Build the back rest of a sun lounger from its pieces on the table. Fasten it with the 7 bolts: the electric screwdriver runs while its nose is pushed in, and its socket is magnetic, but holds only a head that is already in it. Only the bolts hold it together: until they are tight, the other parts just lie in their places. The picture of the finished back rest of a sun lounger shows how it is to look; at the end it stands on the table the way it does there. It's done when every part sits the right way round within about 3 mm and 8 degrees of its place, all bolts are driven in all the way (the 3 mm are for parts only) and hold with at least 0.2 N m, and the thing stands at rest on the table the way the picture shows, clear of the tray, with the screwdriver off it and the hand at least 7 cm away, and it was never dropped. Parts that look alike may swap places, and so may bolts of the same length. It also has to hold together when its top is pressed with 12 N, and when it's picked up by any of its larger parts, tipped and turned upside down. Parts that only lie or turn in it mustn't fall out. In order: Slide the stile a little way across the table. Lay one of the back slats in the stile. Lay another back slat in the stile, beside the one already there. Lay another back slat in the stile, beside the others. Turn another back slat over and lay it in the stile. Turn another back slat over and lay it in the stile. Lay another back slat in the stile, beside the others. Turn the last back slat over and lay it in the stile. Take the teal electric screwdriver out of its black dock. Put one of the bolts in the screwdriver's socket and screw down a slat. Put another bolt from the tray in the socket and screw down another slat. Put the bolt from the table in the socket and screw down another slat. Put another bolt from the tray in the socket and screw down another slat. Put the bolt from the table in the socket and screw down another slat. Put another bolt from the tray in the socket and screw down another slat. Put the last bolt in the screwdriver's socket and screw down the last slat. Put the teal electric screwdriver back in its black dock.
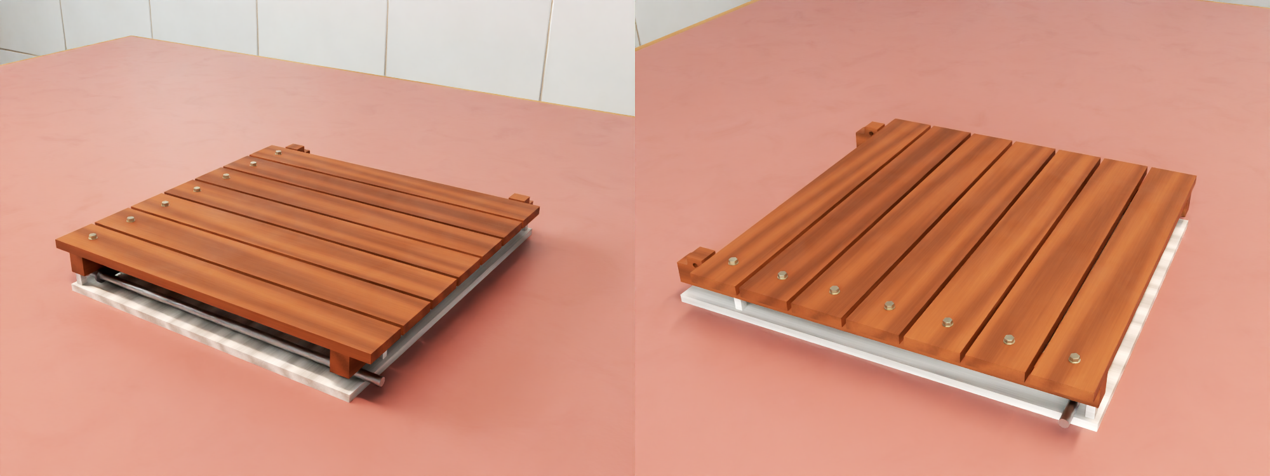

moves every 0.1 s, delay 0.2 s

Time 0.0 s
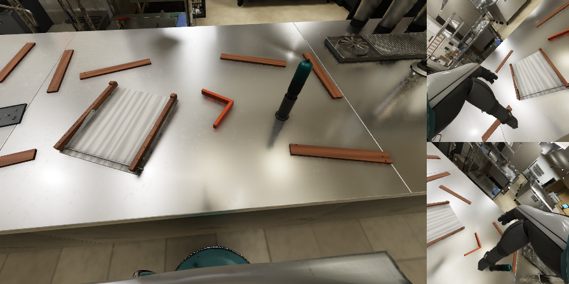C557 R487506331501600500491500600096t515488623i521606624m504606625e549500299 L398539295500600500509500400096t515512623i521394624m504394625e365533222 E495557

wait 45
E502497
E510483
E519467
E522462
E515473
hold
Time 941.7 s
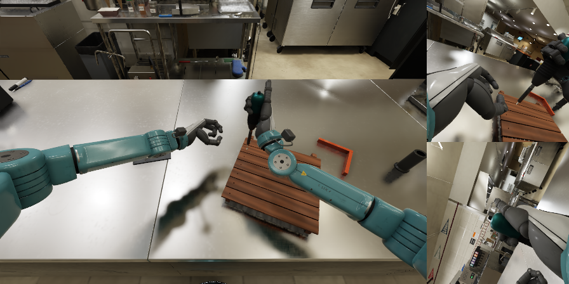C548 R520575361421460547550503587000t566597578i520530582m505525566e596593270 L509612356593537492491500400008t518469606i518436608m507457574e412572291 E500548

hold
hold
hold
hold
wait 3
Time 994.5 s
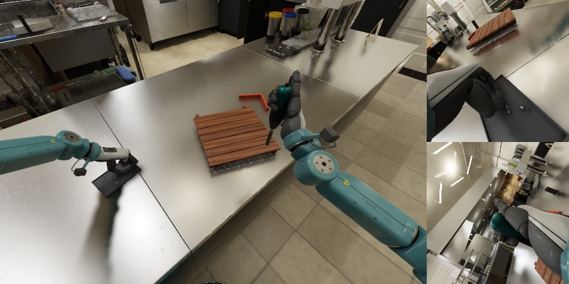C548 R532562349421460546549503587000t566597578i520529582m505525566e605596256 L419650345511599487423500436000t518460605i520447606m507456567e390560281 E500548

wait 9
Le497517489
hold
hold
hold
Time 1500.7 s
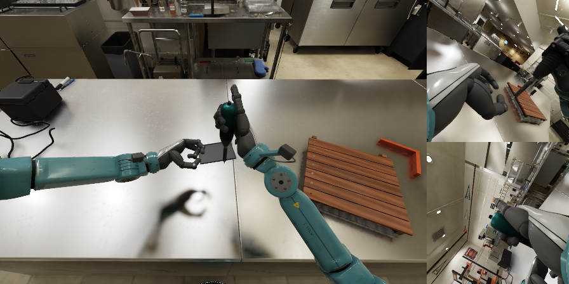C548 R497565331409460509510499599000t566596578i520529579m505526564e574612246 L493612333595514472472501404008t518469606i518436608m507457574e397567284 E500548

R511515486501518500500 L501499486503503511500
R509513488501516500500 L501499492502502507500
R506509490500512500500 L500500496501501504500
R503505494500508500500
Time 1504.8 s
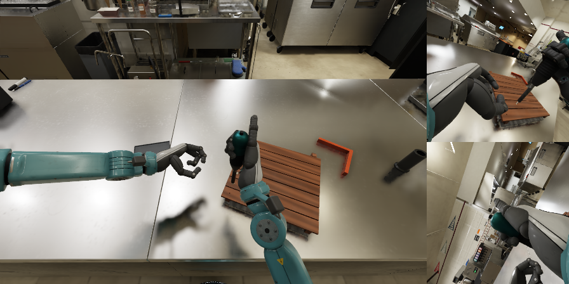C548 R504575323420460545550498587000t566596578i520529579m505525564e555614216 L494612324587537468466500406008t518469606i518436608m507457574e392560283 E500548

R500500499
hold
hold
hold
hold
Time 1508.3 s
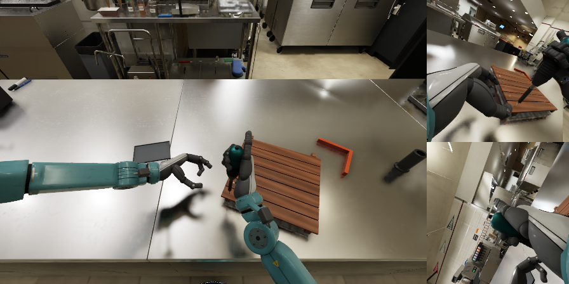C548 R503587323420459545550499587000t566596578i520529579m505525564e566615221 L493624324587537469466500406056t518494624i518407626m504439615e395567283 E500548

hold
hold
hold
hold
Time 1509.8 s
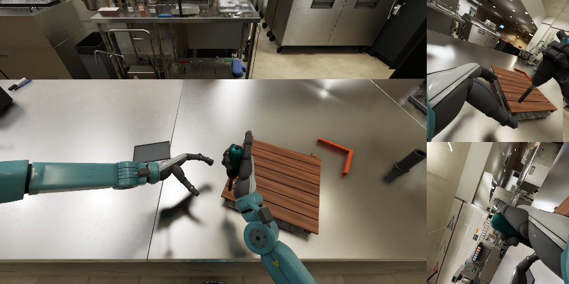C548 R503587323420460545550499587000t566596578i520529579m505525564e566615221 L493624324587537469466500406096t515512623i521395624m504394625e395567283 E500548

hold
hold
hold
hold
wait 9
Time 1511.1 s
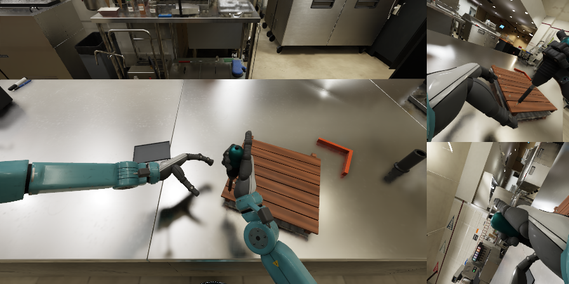C548 R503587323420459545550499587000t566596578i520529579m505525564e566615221 L493624324587537469466500406096t515512623i521395624m504394625e395567283 E500548

hold
hold
hold
hold
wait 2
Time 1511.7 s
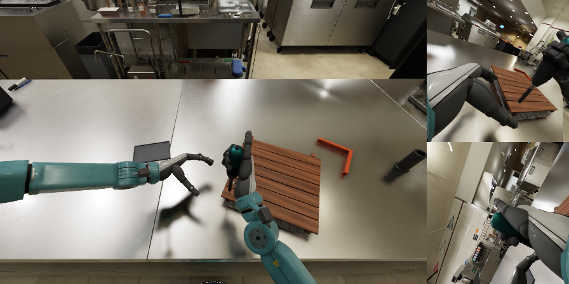C548 R503587323420459545550499587000t566596578i520529579m505525564e566615221 L493624324587537469466500406096t515512623i521395624m504394625e395567283 E500548

hold
hold
hold
hold
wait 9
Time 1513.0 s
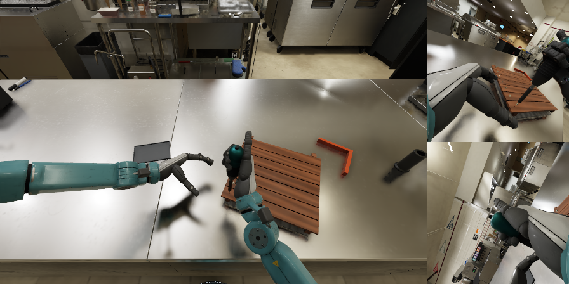C548 R503587323420459545550499587000t566596578i520529579m505525564e566615221 L493624324587537469466500406096t515512623i521395624m504394625e395567283 E500548

hold
hold
hold
hold
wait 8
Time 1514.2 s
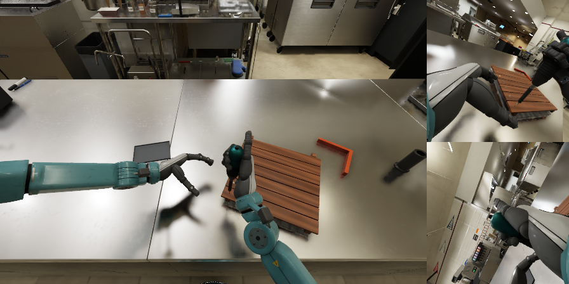C548 R503587323420459545550499587000t566596578i520529579m505525564e566615221 L493624324587537469466500406096t515512623i521395624m504394625e395567283 E500548

hold
hold
hold
hold
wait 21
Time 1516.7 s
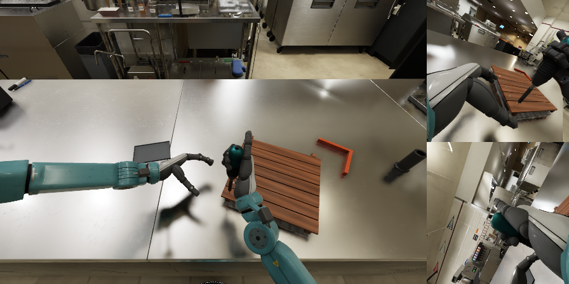C548 R503587323420459545550499587000t566596578i520529579m505525564e566615221 L493624324587537469466500406096t515512623i521395624m504394625e395567283 E500548

hold
hold
hold
hold
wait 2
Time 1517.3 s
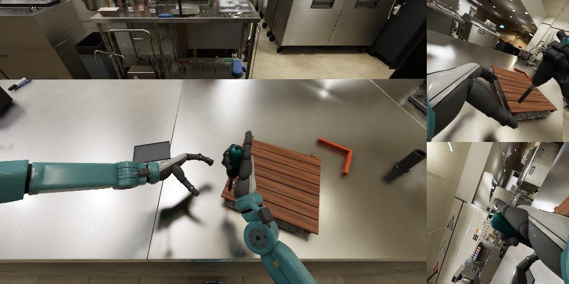C548 R503587323420459545550499587000t566596578i520529579m505525564e566615221 L493624324587537469466500406096t515512623i521395624m504394625e395567283 E500548

hold
hold
hold
hold
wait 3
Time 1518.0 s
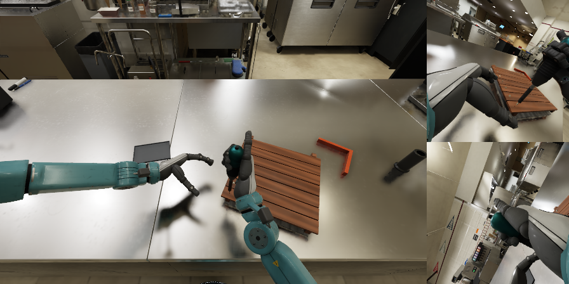C548 R503587323420460545550499587000t566596578i520529579m505525564e566615221 L493624324587537469466500406096t515512623i521395624m504394625e395567283 E500548

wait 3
R500498500
R500496500
R500492501
R500487501
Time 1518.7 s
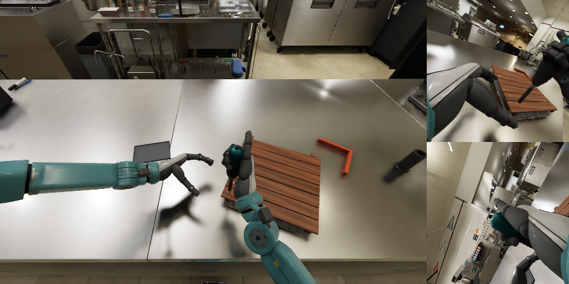C548 R503586323420459545550499587000t566596578i520529579m505525564e566615220 L493624324587537469466500406096t515512623i521395624m504394625e395567283 E500548

R500484500
R499484500
R500487500
R500491500
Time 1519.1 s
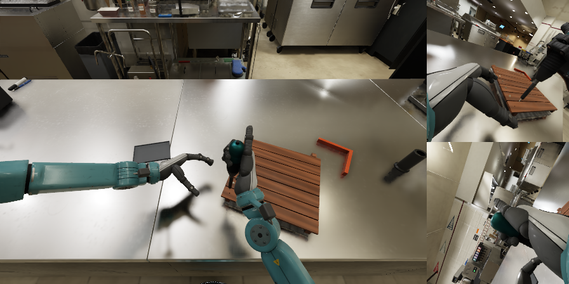C548 R503583323420460545550499587000t566596578i520529579m505525564e562615219 L493624324587537469466500406096t515512623i521395624m504394625e395567283 E500548

R500495500
hold
hold
hold
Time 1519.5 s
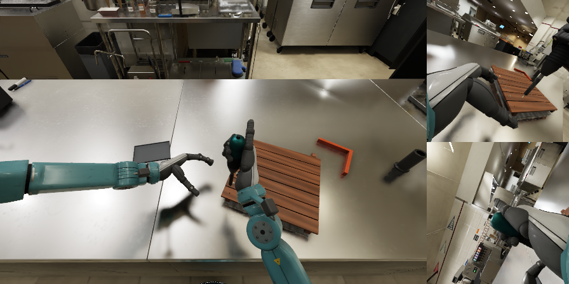C548 R503578323420460545550499587000t566596578i520529579m505525564e557615217 L493624324587537469466500406096t515512623i521395624m504394625e395567283 E500548

hold
hold
hold
hold
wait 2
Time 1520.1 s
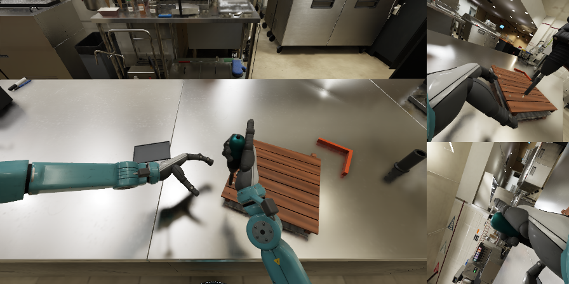C548 R503578323420460545550499587000t566596578i520529579m505525564e557615217 L493624324587537469466500406096t515512623i521395624m504394625e395567283 E500548

hold
hold
hold
hold
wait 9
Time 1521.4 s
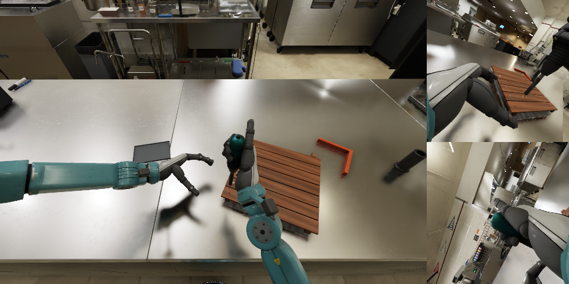C548 R503578323420460545550499587000t566596578i520529579m505525564e557615217 L493624324587537469466500406096t515512623i521395624m504394625e395567283 E500548

hold
hold
hold
hold
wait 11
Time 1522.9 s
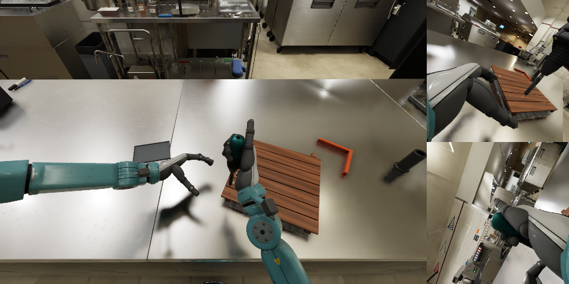C548 R503578323420460545550499587000t566596578i520529579m505525564e557615217 L493624324587537469466500406096t515512623i521395624m504394625e395567283 E500548

hold
hold
hold
hold
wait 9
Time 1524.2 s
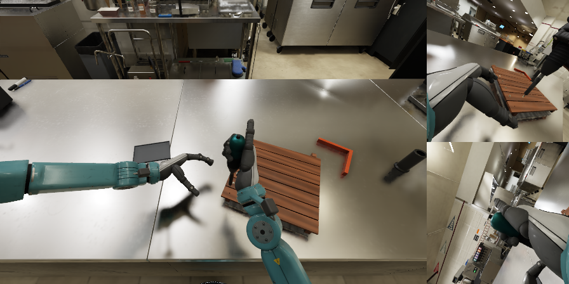C548 R503578323420460545550499587000t566596578i520529579m505525564e557615217 L493624324587537469466500406096t515512623i521395624m504394625e395567283 E500548

hold
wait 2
R500500499500499499500 L500500499500499500500
R500502499500498499500 L500500498500498500500
R499504498500496499500 L500500496500496500500
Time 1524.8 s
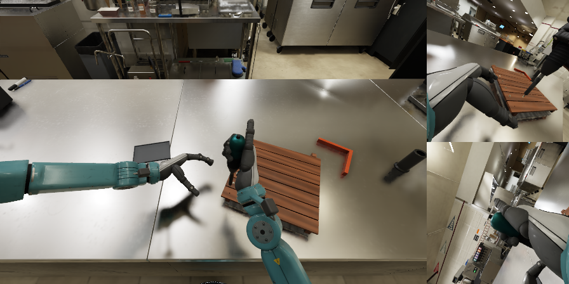C548 R503578323420460545550499587000t566596578i520529579m505525564e557615217 L493624324587537469466500406096t515512623i521395624m504394625e395567283 E500548

R499508498500494499500 L499500494500493499500
R499510497500491499500 L498500492500491499500
R498512497500489499500 L498500490500490500500
R498513497500489499500 L500500489500490500500
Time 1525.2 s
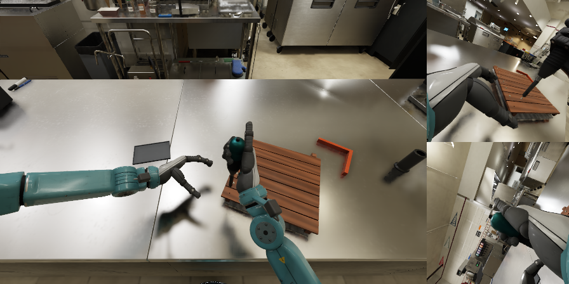C548 R503580322417460539543498590000t566596578i520529579m505525564e564615220 L493624323590537475473500404096t515512623i521395624m504394625e393571279 E500548

R499512497500490499500 L500500490500490500500
R499510498500492498500 L497500493500491500500
R499507499499495499500 L497500496500494500500
R499504499499497499500 L498500498500496499500
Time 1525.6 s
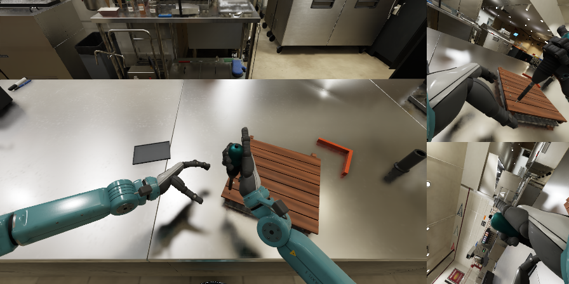C548 R502586320412460526529498596000t566596578i520529579m505525564e582613230 L493624319592537488487500401096t515512623i521395624m504394625e390585262 E500548

R500501500500498499500
hold
hold
hold
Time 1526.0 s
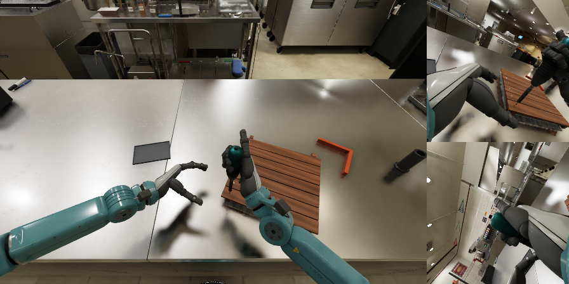C548 R502587320411461522525498597000t566596578i520529579m505526564e587611235 L492624318593537492492500400096t515512623i521395624m504394625e391591254 E500548

hold
hold
hold
hold
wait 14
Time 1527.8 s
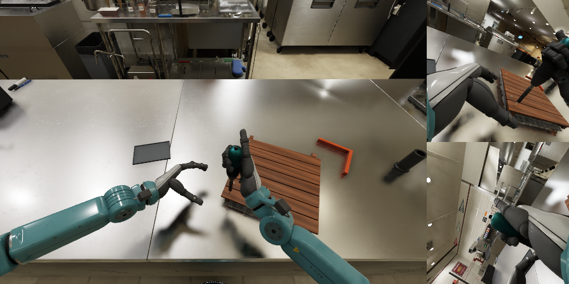C548 R502587320411461522525498597000t566596578i520529579m505526564e587611235 L492624318593537492492500400096t515512623i521395624m504394625e391591254 E500548

hold
hold
hold
hold
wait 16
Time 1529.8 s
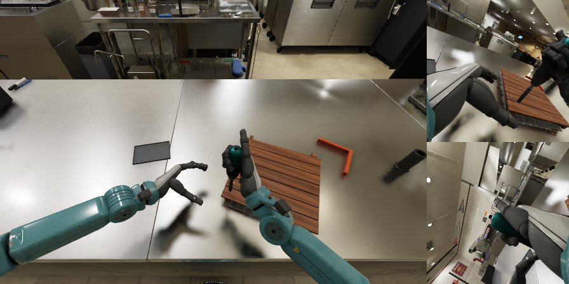C548 R502587320411461522525498597000t566596578i520529579m505526564e587611235 L492624318593537492492500400096t515512623i521395624m504394625e391591254 E500548

hold
hold
hold
hold
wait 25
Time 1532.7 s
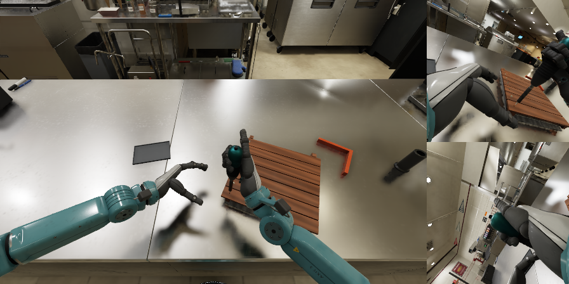C548 R502587320411461522525498597000t566596578i520529579m505526564e587611235 L492624318593537492492500400096t515512623i521395624m504394625e391591254 E500548

hold
hold
hold
hold
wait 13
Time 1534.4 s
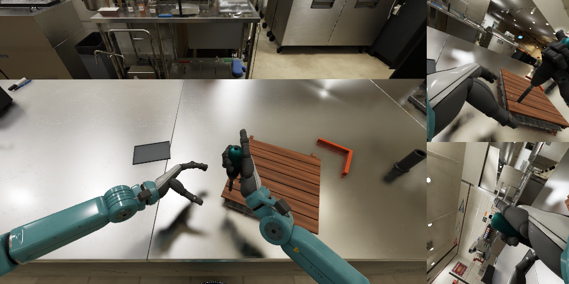C548 R502587320411461522525498597000t566596578i520529579m505526564e587611235 L492624318593537492492500400096t515512623i521395624m504394625e391591254 E500548

hold
hold
hold
hold
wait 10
